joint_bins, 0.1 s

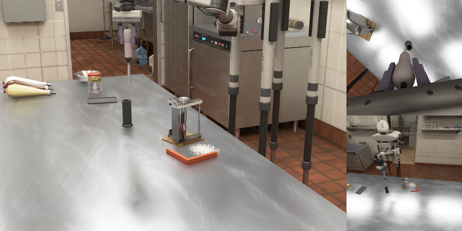R joints -60 110 82 85 76 100 89, 776 155 365, 4 8 -100, 90 -44 0, 35. Torso joints 668. Base. Camera 1280 1997 648, -34 -89 -30, -93 36 -1

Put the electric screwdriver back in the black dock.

130 124 131 131 131 124 129 58 128 128 128 128
